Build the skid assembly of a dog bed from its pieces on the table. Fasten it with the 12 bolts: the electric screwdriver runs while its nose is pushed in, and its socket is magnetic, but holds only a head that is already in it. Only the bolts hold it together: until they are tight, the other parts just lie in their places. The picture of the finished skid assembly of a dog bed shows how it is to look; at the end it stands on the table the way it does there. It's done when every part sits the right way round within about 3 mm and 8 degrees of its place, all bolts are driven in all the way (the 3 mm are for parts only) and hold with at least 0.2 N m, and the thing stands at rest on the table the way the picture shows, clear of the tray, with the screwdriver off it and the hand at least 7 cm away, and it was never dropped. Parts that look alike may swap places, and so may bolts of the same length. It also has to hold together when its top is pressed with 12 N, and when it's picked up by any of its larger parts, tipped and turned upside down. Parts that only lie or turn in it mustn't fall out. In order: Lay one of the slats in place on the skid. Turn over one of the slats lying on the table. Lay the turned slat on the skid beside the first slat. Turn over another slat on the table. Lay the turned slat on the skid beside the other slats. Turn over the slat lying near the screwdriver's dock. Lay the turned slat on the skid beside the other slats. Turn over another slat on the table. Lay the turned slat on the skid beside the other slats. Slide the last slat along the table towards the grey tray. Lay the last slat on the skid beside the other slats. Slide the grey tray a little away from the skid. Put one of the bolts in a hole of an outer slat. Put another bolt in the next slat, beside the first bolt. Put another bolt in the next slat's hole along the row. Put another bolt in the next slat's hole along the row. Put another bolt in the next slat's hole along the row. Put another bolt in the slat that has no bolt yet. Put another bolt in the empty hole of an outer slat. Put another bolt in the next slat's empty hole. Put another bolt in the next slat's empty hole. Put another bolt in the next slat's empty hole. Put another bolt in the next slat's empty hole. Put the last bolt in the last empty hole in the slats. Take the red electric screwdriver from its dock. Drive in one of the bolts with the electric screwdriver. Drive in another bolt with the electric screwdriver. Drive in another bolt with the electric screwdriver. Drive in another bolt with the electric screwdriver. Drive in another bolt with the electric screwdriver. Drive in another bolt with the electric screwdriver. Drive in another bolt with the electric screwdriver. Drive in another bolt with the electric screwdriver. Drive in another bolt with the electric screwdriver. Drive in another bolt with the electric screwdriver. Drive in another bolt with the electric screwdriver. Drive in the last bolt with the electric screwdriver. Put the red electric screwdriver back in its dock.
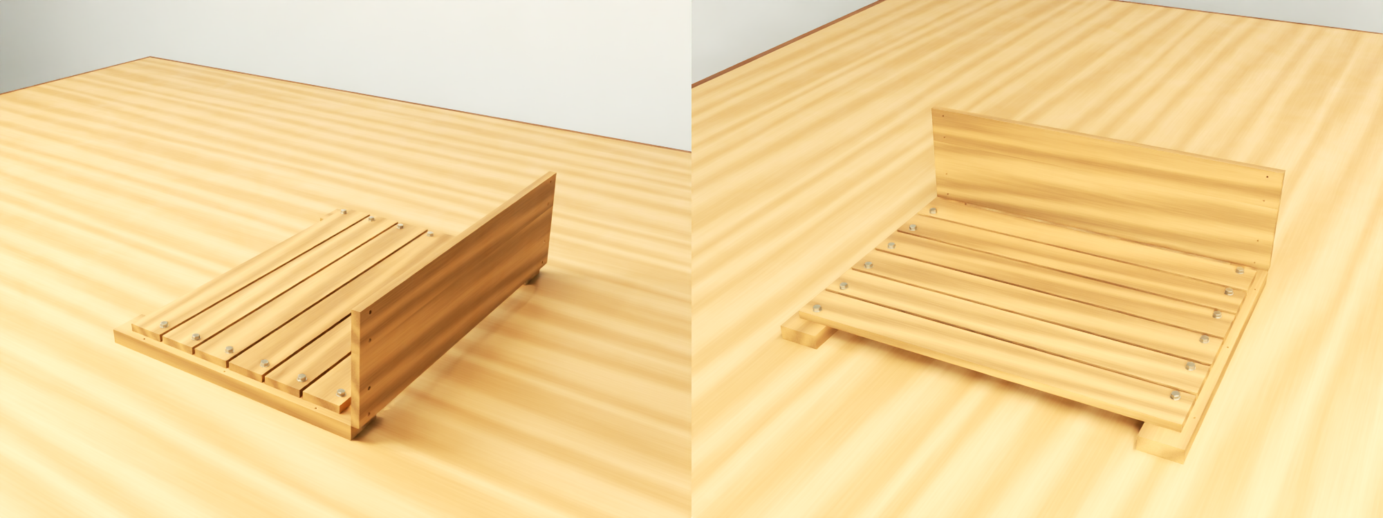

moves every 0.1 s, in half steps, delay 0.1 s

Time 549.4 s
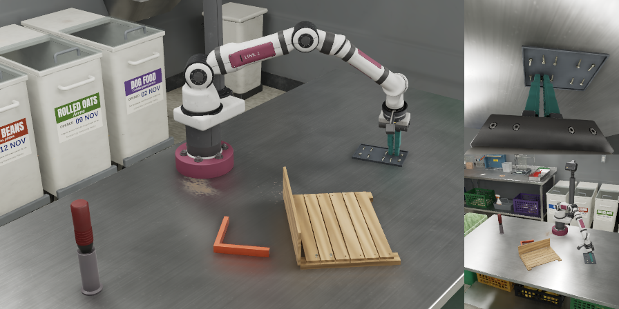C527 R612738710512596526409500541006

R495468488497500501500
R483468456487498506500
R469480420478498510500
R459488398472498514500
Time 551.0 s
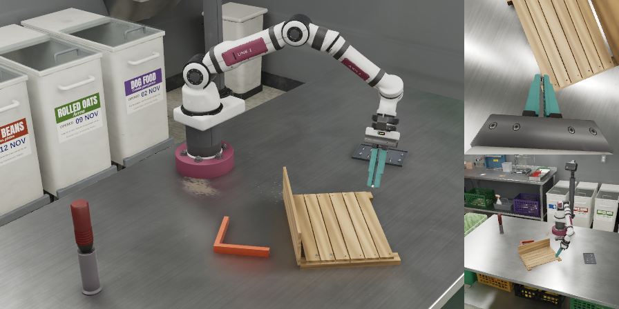C527 R582726636480589458409498541006

R454480387464502514500
R456478388463502516500
R456480388463502516500
R456480388464504514500
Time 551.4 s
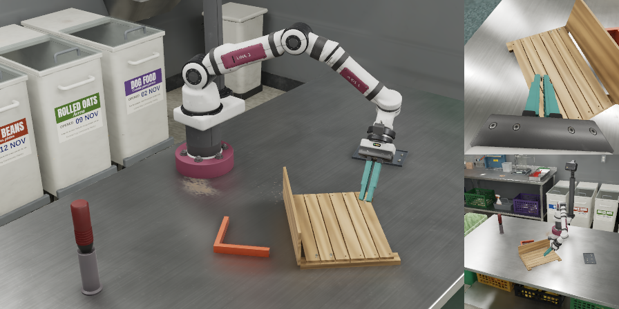C527 R573722612470574439409498542006

R455484389464504514500
R456500395465502513500
R460520404470500513500
R470540428478500510500
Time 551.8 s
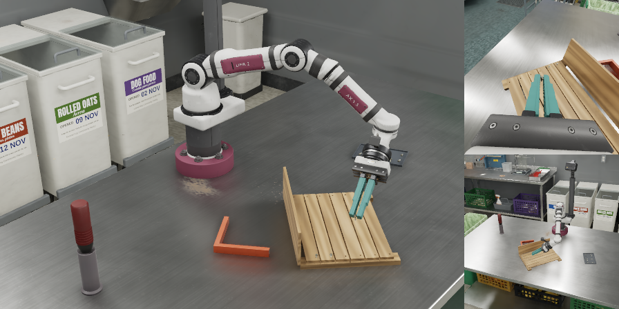C527 R564719592463557427411500545006

R479550451487500506500
R486544472
R491532483
R496518491
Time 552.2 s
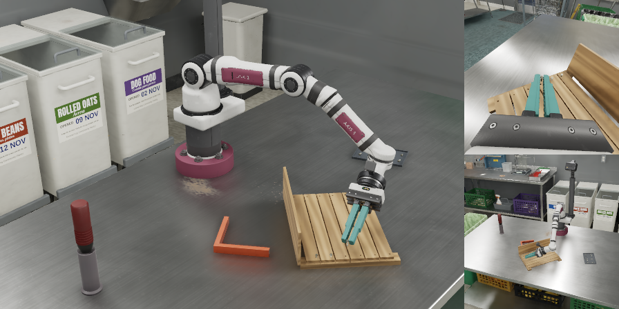C527 R558727578459544421411500546006

hold
hold
hold
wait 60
R500504500499500502500
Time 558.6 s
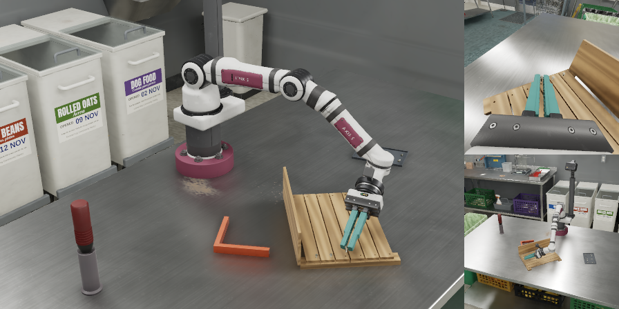C527 R558730576459544420411500546006

R500508500501500503500
R500510500501500503500
R500508500501500503500
R500506500
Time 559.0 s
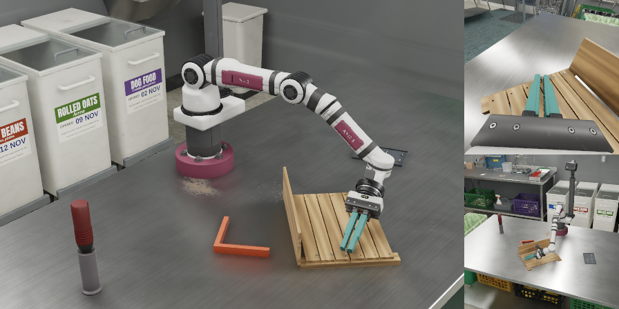C527 R557732576458544420411498546006

R502506501
R500506500
R500506500
hold
